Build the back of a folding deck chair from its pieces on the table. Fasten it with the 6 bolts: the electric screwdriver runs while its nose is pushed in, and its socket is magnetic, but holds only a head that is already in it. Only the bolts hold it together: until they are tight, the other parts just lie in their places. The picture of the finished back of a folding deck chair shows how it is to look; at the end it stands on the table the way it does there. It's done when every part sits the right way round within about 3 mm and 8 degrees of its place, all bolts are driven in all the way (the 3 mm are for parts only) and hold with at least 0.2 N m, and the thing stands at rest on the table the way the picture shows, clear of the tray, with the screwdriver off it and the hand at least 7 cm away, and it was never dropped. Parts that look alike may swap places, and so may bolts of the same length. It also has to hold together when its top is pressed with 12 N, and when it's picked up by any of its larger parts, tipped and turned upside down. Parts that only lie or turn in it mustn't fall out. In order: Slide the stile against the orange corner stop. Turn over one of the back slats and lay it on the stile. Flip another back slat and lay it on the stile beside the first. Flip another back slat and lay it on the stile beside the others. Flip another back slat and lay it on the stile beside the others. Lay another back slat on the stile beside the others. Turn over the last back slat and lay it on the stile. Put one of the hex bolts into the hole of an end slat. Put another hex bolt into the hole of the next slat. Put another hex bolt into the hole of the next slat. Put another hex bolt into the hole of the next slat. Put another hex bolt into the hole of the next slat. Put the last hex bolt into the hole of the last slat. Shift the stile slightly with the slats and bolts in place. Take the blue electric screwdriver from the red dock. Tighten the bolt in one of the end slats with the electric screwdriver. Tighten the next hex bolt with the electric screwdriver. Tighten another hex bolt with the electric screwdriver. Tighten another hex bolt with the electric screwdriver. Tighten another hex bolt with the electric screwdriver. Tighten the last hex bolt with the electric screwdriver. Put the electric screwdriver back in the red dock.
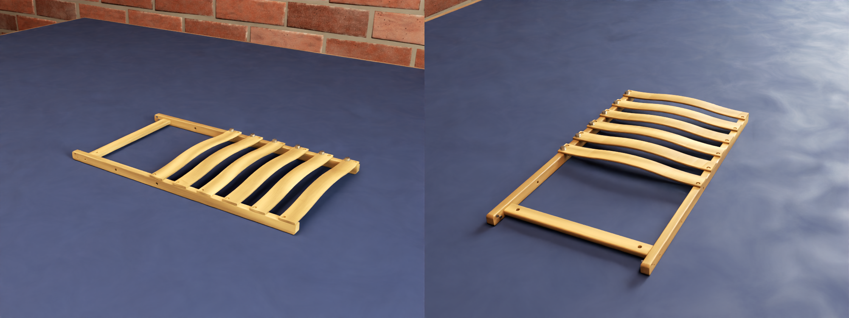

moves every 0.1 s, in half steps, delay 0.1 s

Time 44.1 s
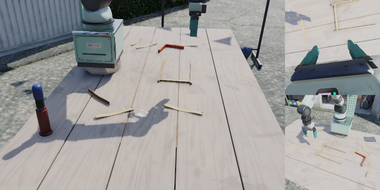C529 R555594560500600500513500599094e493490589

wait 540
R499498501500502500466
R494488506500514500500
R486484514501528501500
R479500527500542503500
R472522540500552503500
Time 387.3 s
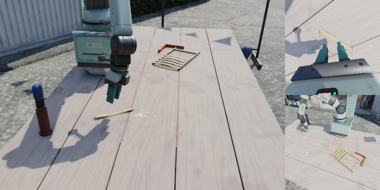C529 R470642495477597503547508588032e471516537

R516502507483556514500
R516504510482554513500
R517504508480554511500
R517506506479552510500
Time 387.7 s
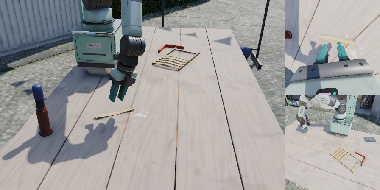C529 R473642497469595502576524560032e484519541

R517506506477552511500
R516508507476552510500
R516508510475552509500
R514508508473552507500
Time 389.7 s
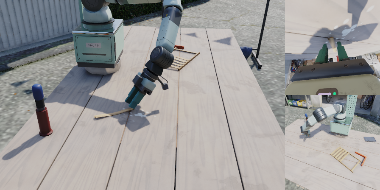C529 R485653504444579475541500409032e529553579

hold
hold
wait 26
R500506500
R499514499
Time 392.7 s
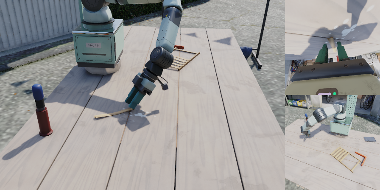C529 R485653504444579475541500409032e529553579

R497518500
R499518501500502500500
R499514501
hold
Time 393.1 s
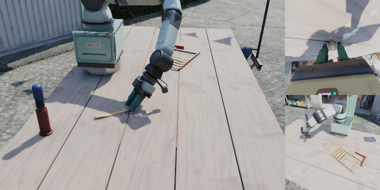C529 R485657504443579475540500408032e529556579

hold
R500500500500500500495
hold
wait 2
R500498500500500500495
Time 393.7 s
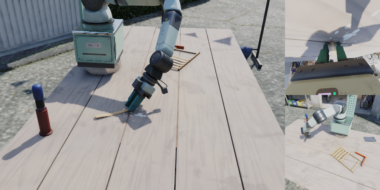C529 R485657504443579475540500408027e529557578

hold
R500500500500500500495
hold
R500500500500500500495
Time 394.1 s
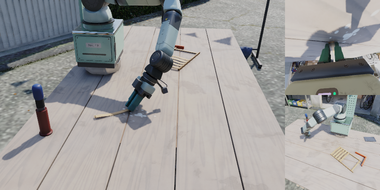C529 R485657504443579475540500408018e529557578

hold
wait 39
R500500500500498500500
R500492500503496503500
R503482500507492507500
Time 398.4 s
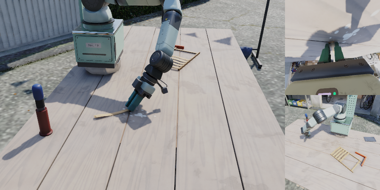C529 R485657504444579475540500409018e529556578

R504478501514484511500
R504482504520478517500
R504484507521476518500
R506486508523474520500
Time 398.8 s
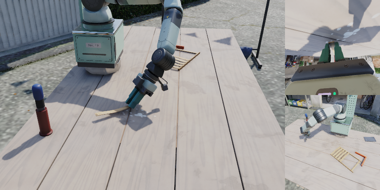C529 R485653504440576476549512414018e529555579

R506486511524474518500
R507486513524474518500
R509486514523474517500
R509484514523476517500
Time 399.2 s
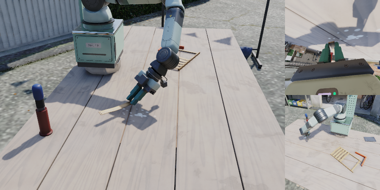C529 R486650507434572477561533428018e530554581

R507482516526476517500
R506480514526474517500
R506480517524474515500
R509480517524474515500
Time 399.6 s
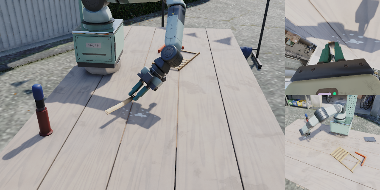C529 R488646510430568476568552448018e530552584

R509478517526476517500
R507478516526476517500
R510476516527474515500
R511474517526476514500
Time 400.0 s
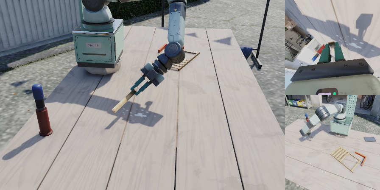C529 R490642513427564475568567471018e531548586

R509474517524476515500
R507474518526476517500
R507472518526476517500
R509472520527476515500
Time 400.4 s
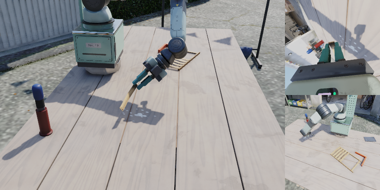C529 R491637517425560473563577497018e530543589

R509474520526476517500
R509474520526476517500
R510474521526476517500
R511474520527476515500
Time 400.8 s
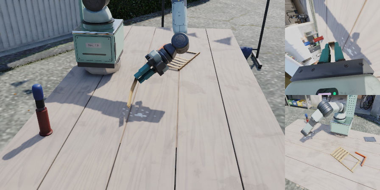C529 R493631521423556471552583523018e529538593

R510476518526476517500
R507476518526478517500
R507476521526478517500
R509474520526478517500
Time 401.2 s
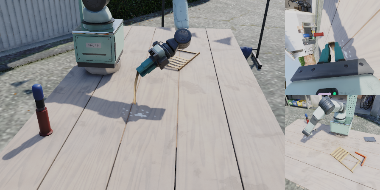C529 R495626525422553468536581546018e528533595

R510476521527478518500
R510478521527478518500
R511480523526476520500
R511480523524476518500
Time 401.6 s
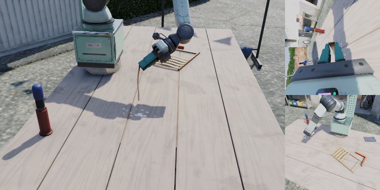C529 R497620529421549465517574566018e527528598

R513480521524478518500
R513482521526478520500
R511486520526478520500
R511490523526478520500
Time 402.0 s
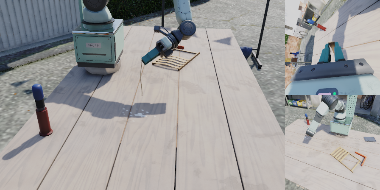C529 R500616534420545460495561579018e525524601

R513492521524478521500
R516496521524478521500
R517498523523478523500
R517500525523478523500
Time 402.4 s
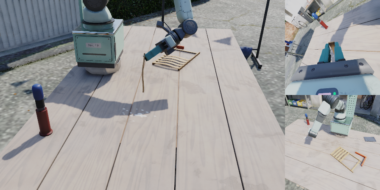C529 R502615538421541455474544586018e525523603

R517504525521478524500
R518508524521478524500
R521514524523478525500
R524518524520478525500
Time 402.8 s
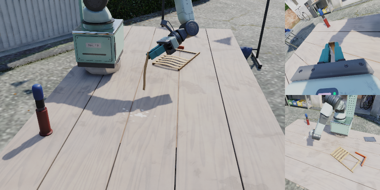C529 R506615544422535448454524585018e526524606

R530524530517480525500
R537530537514480523500
R550538546510486513500
R564542555510494499500
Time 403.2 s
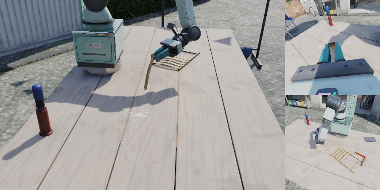C529 R513620550425529441439503579018e529531610

R564534552513500484500
R560524548520500474500
R558522544525500469500
R555522541525500469500
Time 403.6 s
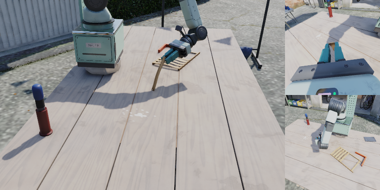C529 R525627561429540442437500577018e530533613

R557524542525500469500
R555526541525500469500
R552530541525500469500
R548532539525500469500
